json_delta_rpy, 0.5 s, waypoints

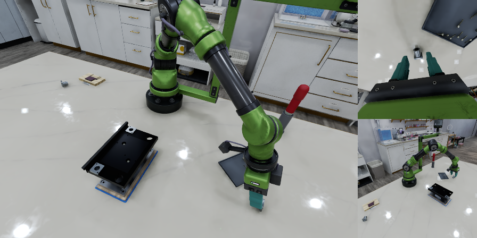R 319 433 55, 4 31 -95, -99 13 0, 46. Camera 607 294 500, -70 -25 -67, -38 92 6

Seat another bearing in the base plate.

{"arm": {"position": {"x": 0.6, "y": 4.3, "z": -2.4}, "rotation": {"roll": 0.1, "pitch": -0.3, "yaw": 1.5}}}
